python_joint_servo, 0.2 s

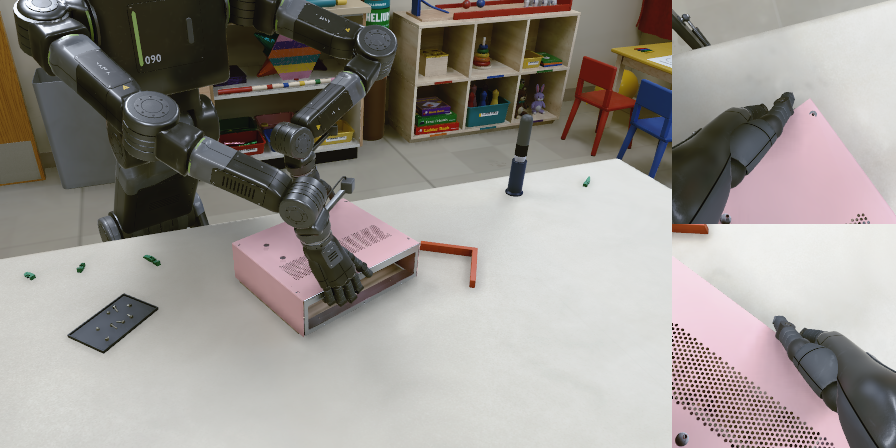R joints 67 -8 -91 27 -90 58 -152, 527 77 74, -55 20 -81, 83 21 -51, 0, tips 64 96 79, 23 74 100, 5 73 104, -13 68 100, -31 62 86. L joints 70 37 -110 111 56 -84 -95, 371 212 83, 65 23 -72, 76 -17 63, 0, tips 63 -96 79, 23 -74 100, 5 -73 104, -12 -68 99, -31 -63 87. Torso joints 390. Base. Camera 1296 -519 792, -67 53 -52, 62 78 0
right.servo_j([1.175, -0.142, -1.594, 0.470, -1.566, 1.015, -2.648])
right.gripper.move(0.000)
right.move_thumb(0.064, 0.096, 0.079)
right.move_index(0.023, 0.074, 0.100)
right.move_middle(0.005, 0.073, 0.104)
right.move_ring(-0.013, 0.068, 0.100)
right.move_little(-0.031, 0.062, 0.086)
left.servo_j([1.226, 0.642, -1.919, 1.930, 0.971, -1.458, -1.660])
left.gripper.move(0.000)
left.move_thumb(0.063, -0.096, 0.079)
left.move_index(0.023, -0.074, 0.100)
left.move_middle(0.005, -0.073, 0.104)
left.move_ring(-0.012, -0.068, 0.099)
left.move_little(-0.031, -0.063, 0.087)
torso.move(0.390)
base.move(0.000, 0.000, 0.000)

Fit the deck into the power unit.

right.servo_j([1.172, -0.147, -1.597, 0.460, -1.570, 1.007, -2.653])
right.move_index(0.023, 0.073, 0.100)
left.servo_j([1.221, 0.638, -1.916, 1.918, 0.981, -1.453, -1.669])
left.move_index(0.023, -0.073, 0.100)
left.move_little(-0.031, -0.063, 0.086)
